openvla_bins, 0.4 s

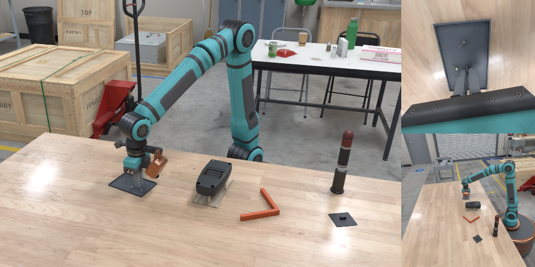R -222 178 1374, -1 90 44, 34 -41 84, 6. Camera 787, 1 -90 -44

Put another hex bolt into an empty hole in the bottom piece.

128 117 122 128 130 128 0
